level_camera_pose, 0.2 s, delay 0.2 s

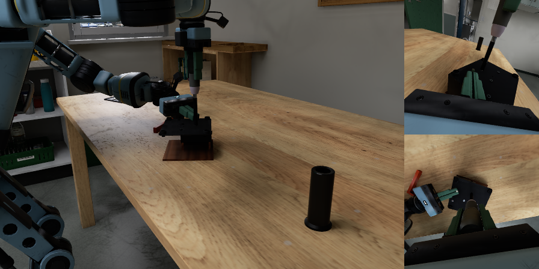R -25 132 929, 0 100 0, 49 0 -87, 35. L -30 267 994, 55 18 -81, -83 0 -56, 2. Base. Camera 356, -1 31 95, 100 2 0
R494533482500600500549500413035 L492567498555518419417500444002 B500500500

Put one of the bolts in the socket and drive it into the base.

R494532482499600500549500413000 L492567498555519419417500444000
